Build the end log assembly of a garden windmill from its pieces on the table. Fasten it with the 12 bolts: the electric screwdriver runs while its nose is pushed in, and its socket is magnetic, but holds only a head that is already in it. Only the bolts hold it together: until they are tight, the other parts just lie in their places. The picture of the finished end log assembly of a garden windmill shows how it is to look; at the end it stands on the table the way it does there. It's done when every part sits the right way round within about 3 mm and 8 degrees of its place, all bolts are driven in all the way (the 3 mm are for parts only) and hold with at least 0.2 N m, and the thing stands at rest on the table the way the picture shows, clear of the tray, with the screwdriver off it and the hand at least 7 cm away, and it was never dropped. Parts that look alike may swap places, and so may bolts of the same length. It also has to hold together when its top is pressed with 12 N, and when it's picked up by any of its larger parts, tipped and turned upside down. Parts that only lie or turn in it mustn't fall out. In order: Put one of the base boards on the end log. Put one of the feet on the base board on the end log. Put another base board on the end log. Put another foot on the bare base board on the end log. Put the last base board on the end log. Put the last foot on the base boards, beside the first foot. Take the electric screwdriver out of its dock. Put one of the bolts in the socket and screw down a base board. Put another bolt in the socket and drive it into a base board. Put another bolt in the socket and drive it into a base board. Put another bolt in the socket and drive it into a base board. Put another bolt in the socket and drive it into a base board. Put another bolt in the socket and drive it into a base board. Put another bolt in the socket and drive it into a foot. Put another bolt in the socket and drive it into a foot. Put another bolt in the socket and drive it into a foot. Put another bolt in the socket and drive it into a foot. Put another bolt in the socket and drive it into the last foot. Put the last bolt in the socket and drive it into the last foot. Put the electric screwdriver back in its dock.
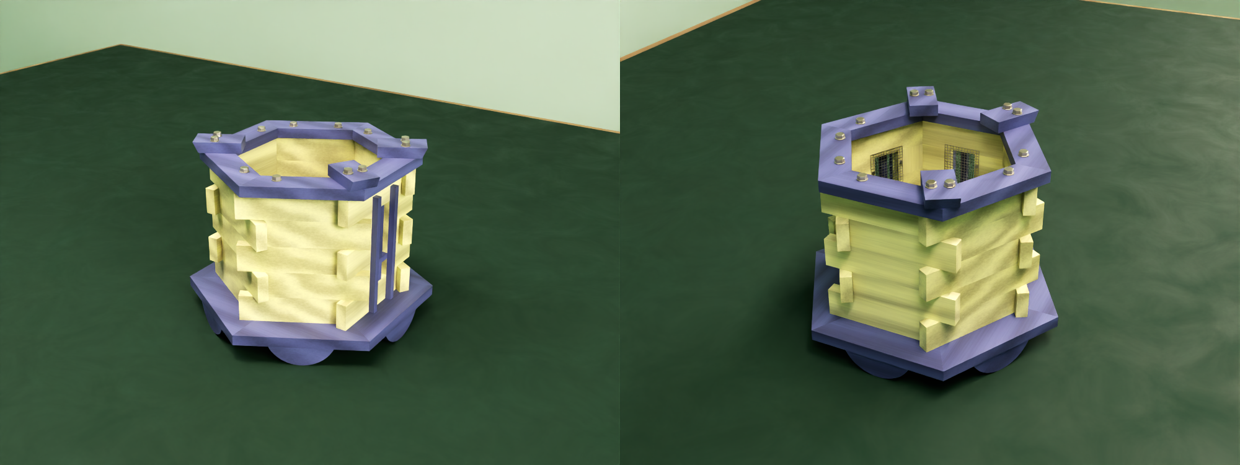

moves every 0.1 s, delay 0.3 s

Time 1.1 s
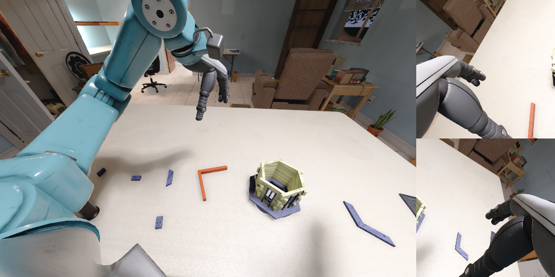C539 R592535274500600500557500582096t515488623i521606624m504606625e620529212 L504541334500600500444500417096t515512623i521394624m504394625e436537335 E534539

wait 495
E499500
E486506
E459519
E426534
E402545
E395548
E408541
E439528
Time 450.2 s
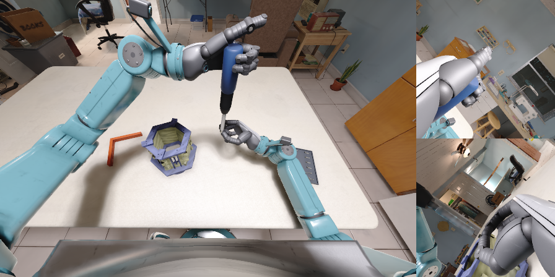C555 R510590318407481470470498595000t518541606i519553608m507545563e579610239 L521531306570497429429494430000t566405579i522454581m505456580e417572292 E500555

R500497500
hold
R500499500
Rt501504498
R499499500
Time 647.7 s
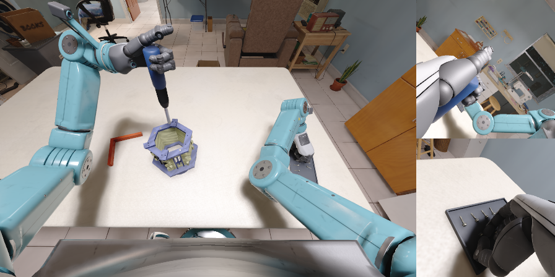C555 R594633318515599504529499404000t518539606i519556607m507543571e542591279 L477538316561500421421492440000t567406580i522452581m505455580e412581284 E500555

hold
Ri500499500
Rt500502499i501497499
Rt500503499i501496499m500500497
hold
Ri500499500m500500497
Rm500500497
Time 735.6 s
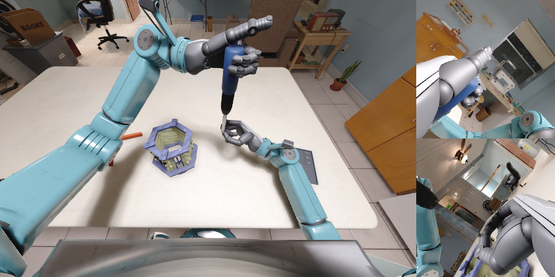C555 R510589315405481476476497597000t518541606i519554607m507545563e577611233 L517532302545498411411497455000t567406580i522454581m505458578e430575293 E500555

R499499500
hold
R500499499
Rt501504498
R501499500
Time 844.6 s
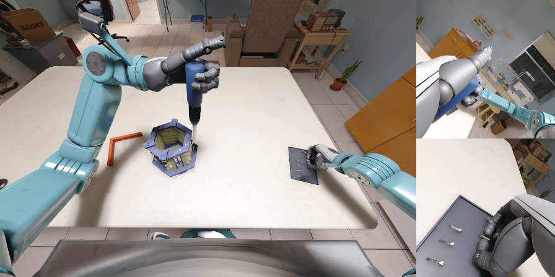C555 R603632313485599506532499595001t518535606i518559608m506543574e630569221 L502537300563501423423493437000t567406580i522451582m505456579e415584283 E500555

Rt500503499i500498499m500500497
Ri500498500m500500497
Rm500500497
Rt500501500m500500497
Ri500499500m500500497
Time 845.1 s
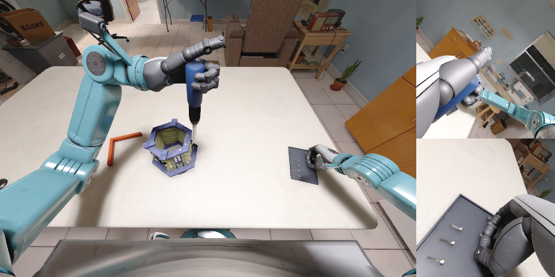C555 R603633313485599505532500595000t518540604i519554606m506543570e629570221 L502537300563501423423493437000t567406580i522451582m505456579e415584282 E500555

Rt500500501m500500497
Rt500499501i500500501m500501499
Ri500501501m500500502
Rm500500504
Rm500500504
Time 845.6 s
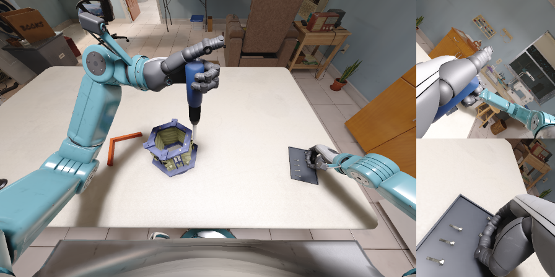C555 R603633313485599505532500595000t518540604i519554606m507544566e629569221 L502537300563501423423493437000t567406580i522451582m505456579e415584282 E500555

Rt499499501m500500503
R500502500m500500503
hold
R500501500t500502500i500498500m500500501
Rm500500497
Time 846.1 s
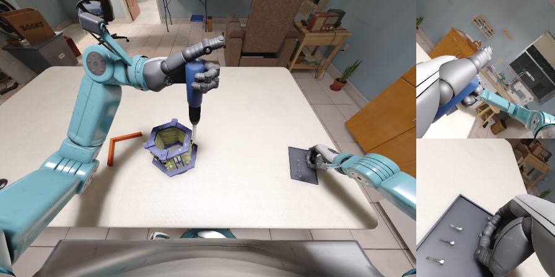C555 R603633313485599505532500595000t518540605i519554607m507544569e629569221 L502537300563501423423493437000t567406580i522451582m505456579e415584283 E500555

hold
Rt500502499m500500497
Ri500498499m500500497
Rm500501498
hold
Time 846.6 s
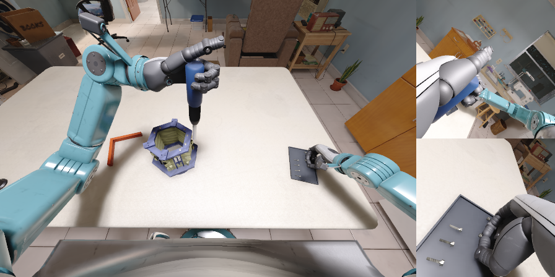C555 R603632313485599505532500595000t518540605i519553607m507544568e629569221 L502537300563501423423493437000t567406580i522451582m505456579e415584282 E500555

Rt500502499m500501499
Rm500500499e490517493
Rm500500498
Rt500503499i500497499
hold
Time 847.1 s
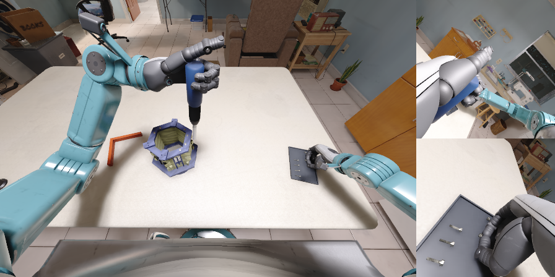C555 R603633313485599505532500595000t518540605i519553607m507545566e628572220 L502537300563501423423493437000t567406580i522451582m505456579e415584282 E500555

Rm500500499
hold
R500500500m500501499 L503497501
R500498500 L506493502
R500494500 L512487504
R499489501i501497498 L518482506501500500500
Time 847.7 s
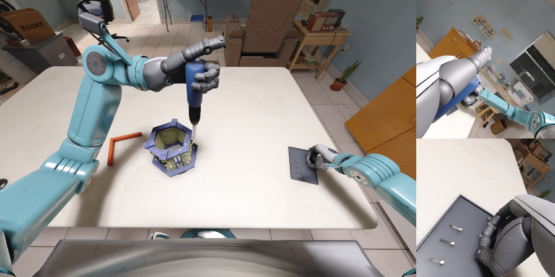C555 R603633313485599505532500595000t518540605i519553607m507545564e627574219 L502537300563501423423493437000t567406580i522451582m505456579e415584282 E500555

R493483501500499504500 L524475507501500499500
R487479501500497508500 L528471508
R479475500501496513500 L527470508500499499500
R471471500501495517500 L523473507e517479516
R466469501501494521500 L517479505501499499500e508480512
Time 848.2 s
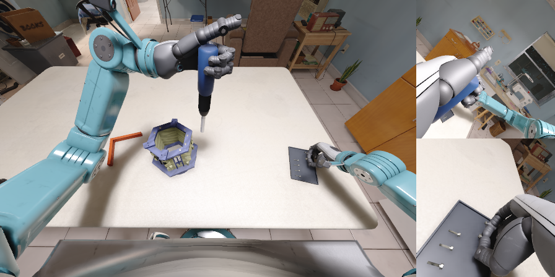C555 R602628313483598505532500595000t518540605i519553607m507545563e628572219 L510530303563501422422494437000t567406580i522451582m505456579e421579289 E500555

R464469502501494523500 L511486503e502483509
R463469503501493524500 L506492502
R462469503501493524500
R461470504501493524500t501503499
R461472504502493524500
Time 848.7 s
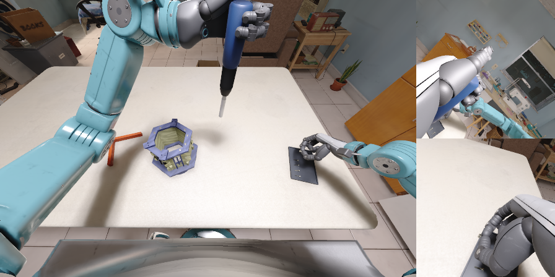C555 R585613311453588504522508597000t518540605i520553607m507545563e629567217 L520518304563500422422495437000t567406580i522451582m505456579e428569296 E500555

R460475504502493524500
R458479503501494524500
R455486503501494524500
R453494504501493524500
R450499504501493524500
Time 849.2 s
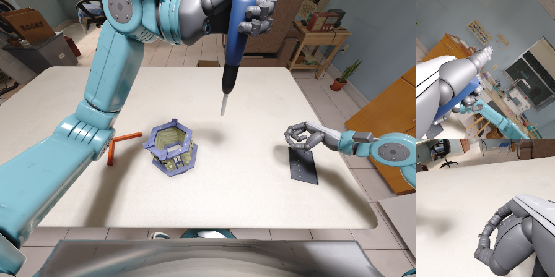C555 R563597315420560497504511599000t518540606i520553607m507545563e630569226 L521517306564500423423495436000t567406580i522451582m505456579e429568298 E500555

R448501503502494524500
R447503503502494524500
R448504504501494524500
R453504504501494521500
R459503502501495518500
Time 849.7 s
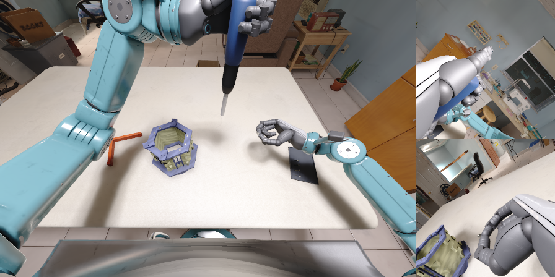C555 R537591316403521486488508599000t518540606i520553607m507545563e615591233 L521517306564500423423495436000t567406580i522451582m505456579e429568298 E500555

R468502501501496514500
R478502501500497510500
R488501500500499505500
hold
hold
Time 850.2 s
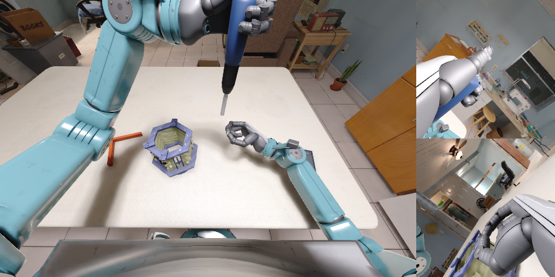C555 R512592317404484476476498597000t518540606i520553607m507545563e586608238 L521517306564500423423495436000t567406580i522451582m505456579e429568298 E500555

hold
hold
hold
hold
hold
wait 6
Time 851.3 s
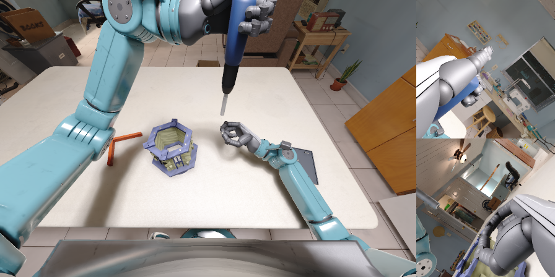C555 R511592317405481475475498597000t518540606i520553607m507545563e585609238 L521517306564500423423495436000t567406580i522451582m505456579e429568298 E500555

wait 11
L500500500500501500500
L498503499500503500500
L497507498500506500500e501503499
L496513497501510499500e500503499
L495517497500512499500e501503499
L494519497500513499500
R500500500 L494519496500513498500
L496518497501510499500
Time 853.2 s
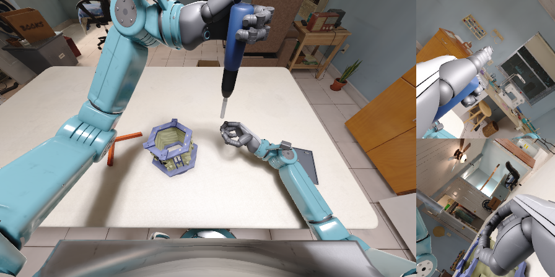C555 R511592317405481475475498597000t518540606i520553607m507545563e585609238 L519521305555498416416496445000t567406580i522451582m505456579e430570297 E500555

L498517499501507500500
L499512499501504500500
L500507499
hold
hold
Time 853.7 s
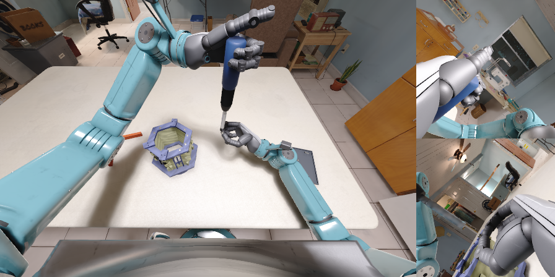C555 R511592317405481475475498597000t518540606i520553607m507545563e585609238 L516530303539497408408498461000t567406580i522451582m505457579e433574295 E500555

hold
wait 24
R500499499
R499498499
R499497499
R500497500
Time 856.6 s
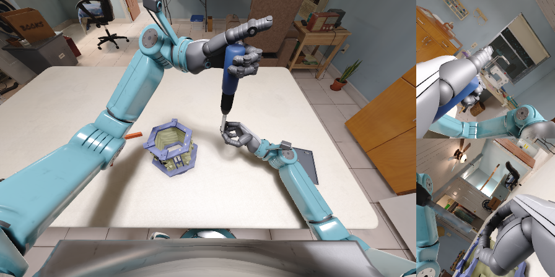C555 R511591317405481475475498597000t518540606i520553607m507545563e585609238 L517532303539497408408498461000t567406580i522451582m505457579e433574295 E500555

R500498500
hold
hold
hold
hold
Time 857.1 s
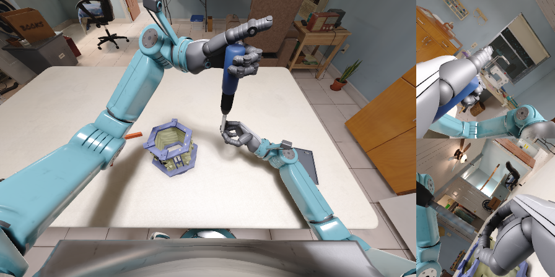C555 R510590317405481475475498597000t518540606i520553607m507545563e585608238 L517532303539497408408498461000t567406580i522451582m505457579e433574295 E500555

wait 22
R500499500i500497499
R500498500
R499497500t501503498
R499496500
R500495500
R500496499
R500497499
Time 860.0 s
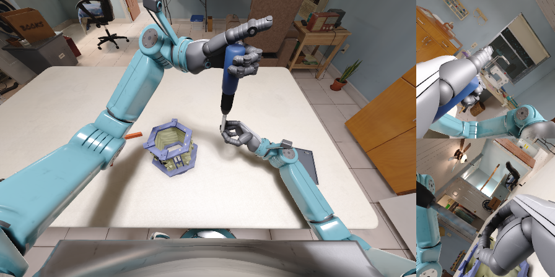C555 R510589317405481476475498597000t518540606i519553607m507545563e586608238 L517532303539497408408498461000t567406580i522451582m505457579e433574295 E500555

hold
R501499501
R500499500
hold
R499499499
